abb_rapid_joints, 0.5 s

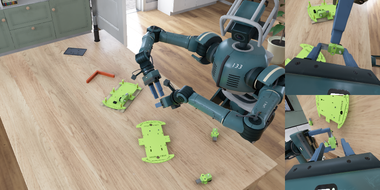R joints 98 58 -93 107 -52 60 39, 441 -125 153, -1 71 -71, 1 -71 -71, 54. L joints 88 26 -85 100 -78 51 -20, 438 -86 130, 1 -71 -71, -100 0 -1, 68. Torso joints 251. Base. Camera 1114 763 1017, -43 -66 -61, -84 54 0
T_ROB_R: MoveAbsJ [97.6,58.4,-93.4,106.7,-51.9,60.2,39.0], vmax, fine, tool0;
T_ROB_R: g_MoveTo 54.0;
T_ROB_L: MoveAbsJ [87.7,25.5,-85.2,100.3,-78.0,50.9,-19.7], vmax, fine, tool0;
T_ROB_L: g_MoveTo 68.0;
Set_torso [251.2];
Set_base [0.0,0.0,0.0];

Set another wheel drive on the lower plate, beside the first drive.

T_ROB_R: MoveAbsJ [97.0,57.6,-93.8,107.2,-52.7,58.8,39.7], vmax, fine, tool0;
T_ROB_L: MoveAbsJ [87.6,25.5,-85.1,100.2,-77.8,51.0,-19.5], vmax, fine, tool0;
T_ROB_L: g_MoveTo 58.0;
